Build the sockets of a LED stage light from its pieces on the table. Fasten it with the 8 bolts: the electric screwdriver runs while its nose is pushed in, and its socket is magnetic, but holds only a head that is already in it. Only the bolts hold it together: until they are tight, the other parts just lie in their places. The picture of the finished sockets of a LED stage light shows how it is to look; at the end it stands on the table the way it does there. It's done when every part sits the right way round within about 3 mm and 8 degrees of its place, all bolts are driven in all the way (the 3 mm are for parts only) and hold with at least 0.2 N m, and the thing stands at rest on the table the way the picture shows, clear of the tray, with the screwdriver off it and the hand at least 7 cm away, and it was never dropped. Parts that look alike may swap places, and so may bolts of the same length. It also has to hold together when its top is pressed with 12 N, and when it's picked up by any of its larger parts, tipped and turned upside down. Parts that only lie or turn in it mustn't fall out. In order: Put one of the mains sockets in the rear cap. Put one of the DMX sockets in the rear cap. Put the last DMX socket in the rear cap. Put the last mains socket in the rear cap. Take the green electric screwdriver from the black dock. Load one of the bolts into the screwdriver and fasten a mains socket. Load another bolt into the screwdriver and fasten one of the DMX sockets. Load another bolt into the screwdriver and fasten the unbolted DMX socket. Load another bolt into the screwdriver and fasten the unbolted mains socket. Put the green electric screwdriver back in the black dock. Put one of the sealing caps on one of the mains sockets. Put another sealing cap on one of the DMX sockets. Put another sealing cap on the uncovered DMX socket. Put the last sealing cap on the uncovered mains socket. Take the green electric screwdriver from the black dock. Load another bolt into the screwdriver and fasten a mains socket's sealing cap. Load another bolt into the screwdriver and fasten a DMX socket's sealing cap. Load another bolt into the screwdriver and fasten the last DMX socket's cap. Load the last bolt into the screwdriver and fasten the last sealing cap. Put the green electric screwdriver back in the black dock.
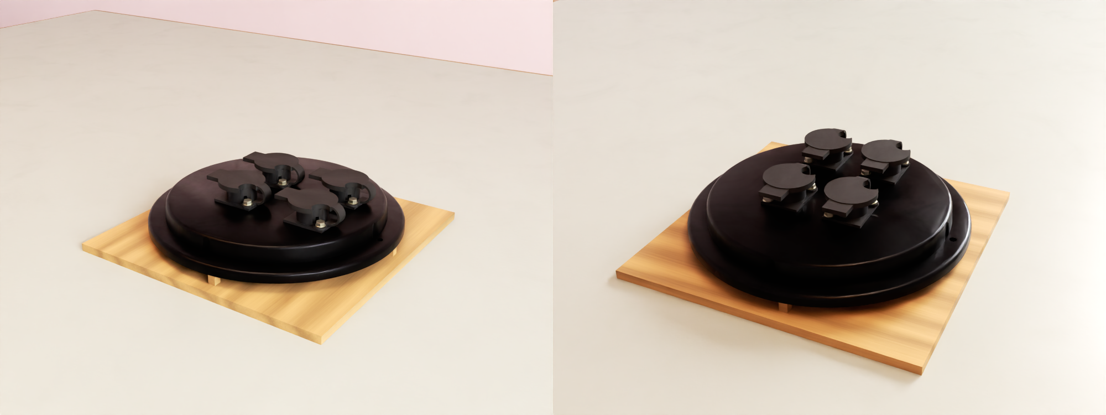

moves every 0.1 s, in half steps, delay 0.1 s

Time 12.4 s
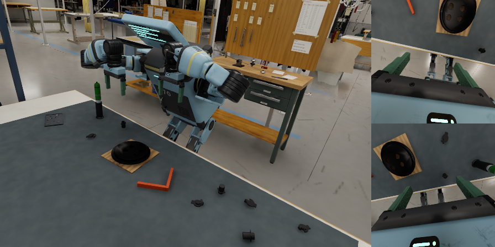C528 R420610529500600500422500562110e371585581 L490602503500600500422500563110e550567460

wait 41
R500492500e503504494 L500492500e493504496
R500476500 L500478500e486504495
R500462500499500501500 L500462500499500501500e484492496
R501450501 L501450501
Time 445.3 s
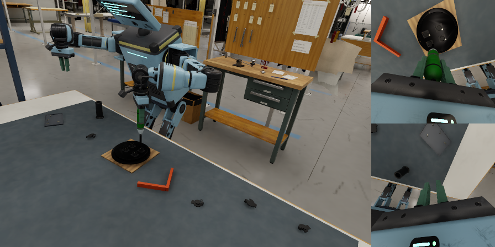C528 R332607587501600500401501515016e316575659 L458627489500600500463500593033e533576504

L500508500
hold
hold
L500508500
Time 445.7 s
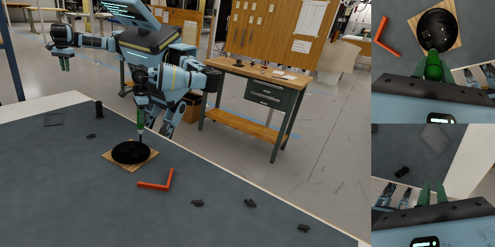C528 R332607587501600500401501515016e316575659 L458627489501600501463500593033e533576504

L501508501
hold
L501508501
hold
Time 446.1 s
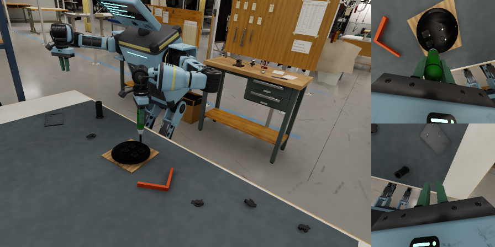C528 R332607587501600500401501515016e316575659 L458627489500600500463500593033e533576504

L500508500
hold
hold
hold
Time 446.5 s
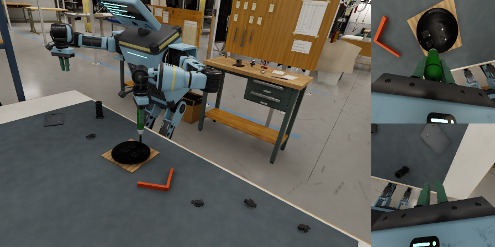C528 R332607587501600500401501515016e316575659 L458627489501600500463500593033e533576504

hold
hold
hold
hold
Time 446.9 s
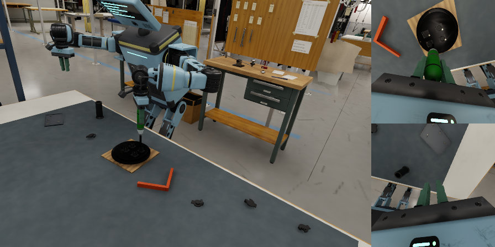C528 R332607587501600500401501515016e316575659 L458627489501600500463500593033e533576504

hold
hold
hold
L500508500
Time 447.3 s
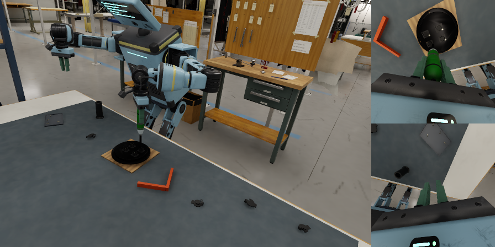C528 R332607587501600500401501515016e316575659 L458627489501600500463500593033e533576504

hold
L500508500
L500508500
hold
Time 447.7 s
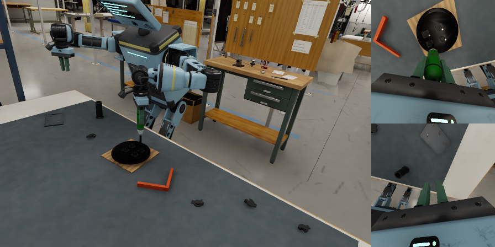C528 R332607587501600500401501515016e316575659 L458628489501600501463500593033e533576504

L500508500
hold
L500508500
hold
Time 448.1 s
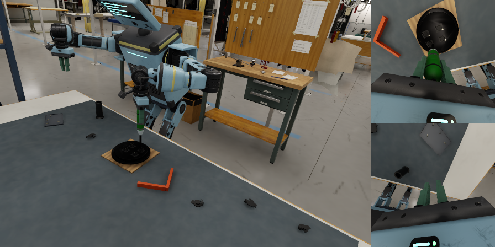C528 R332607587501600500401501515016e316575659 L458628489501600501463500593033e533576504

hold
hold
hold
hold
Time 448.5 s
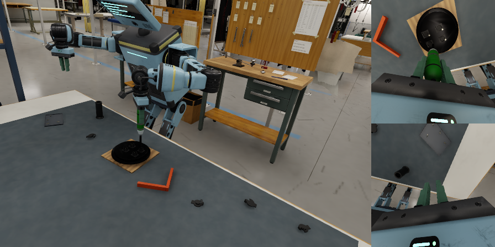C528 R332607587501600500401501515016e316575659 L458628489501600501463500593033e533576504

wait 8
L500504500
L500498500
L500502500
L501510501
L501512501
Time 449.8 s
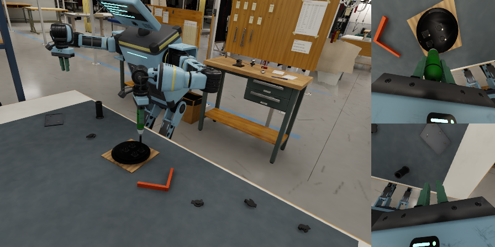C528 R332607587501600500401501515016e316575659 L458628489501600501463500593033e533576504

hold
hold
hold
hold
